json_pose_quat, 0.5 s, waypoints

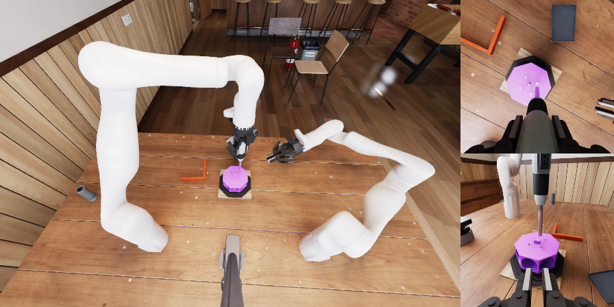R 416 -175 160, -32 89 -33, 94 34 0, 12. L 367 -20 283, 0 0 -100, 50 -87 0, 34. Camera -85 4 819, 62 3 -79, 5 -100 0
{"right": {"position": [0.416, -0.175, 0.160], "rotation": [0.474, -0.468, -0.669, -0.330], "gripper": 0.012}, "left": {"position": [0.367, -0.020, 0.283], "rotation": [0.000, -0.966, -0.258, 0.001], "gripper": 0.034}}

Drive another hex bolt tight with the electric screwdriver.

{"left": {"position": [0.370, -0.019, 0.261], "gripper": 0.024}}
